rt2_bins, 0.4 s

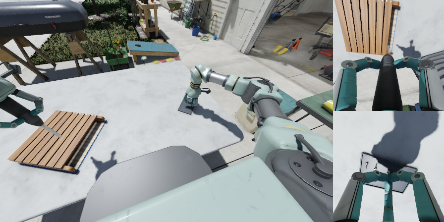R 546 -350 790, 0 0 -100, -58 82 0, 0, tips 0 -8 133, 7 4 133, -7 4 133. L 441 332 1063, 0 0 -100, 18 -98 0, 28, tips 0 21 132, 19 -14 133, -18 -10 132. Base. Head -18 50. Camera 99 -24 1352, 60 -20 -77, -32 -95 0

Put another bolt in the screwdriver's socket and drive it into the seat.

0 126 136 145 136 125 146 255 128 128 128 128 128 128 128 128 128 136 98 127 115 133 128 232 128 128 128 128 128 128 128 128 128 128 128 128 128 128
